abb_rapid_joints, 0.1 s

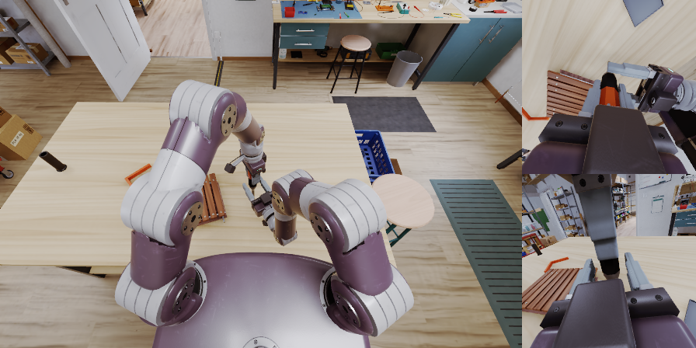R joints -31 47 75 67 -1 -99 0, 447 43 964, 86 52 0, 52 -86 0, 56. L joints -21 37 16 95 0 32 -38, 452 42 1001, -2 1 -100, -86 -52 1, 31. Torso joints 821. Base. Camera 14 2 1684, 55 1 -83, 2 -100 0
T_ROB_R: MoveAbsJ [-30.9,46.6,75.4,66.7,-0.5,-98.9,-0.2], vmax, fine, tool0;
T_ROB_R: g_MoveTo 56.1;
T_ROB_L: MoveAbsJ [-20.6,37.4,16.0,94.5,0.0,32.2,-38.1], vmax, fine, tool0;
T_ROB_L: g_MoveTo 30.7;
Set_torso [820.5];
Set_base [0.0,0.0,0.0];

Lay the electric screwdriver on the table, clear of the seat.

T_ROB_L: MoveAbsJ [-20.6,37.3,16.0,94.6,-0.1,32.3,-38.1], vmax, fine, tool0;
T_ROB_L: g_MoveTo 0.0;
Set_base [0.1,0.1,0.0];
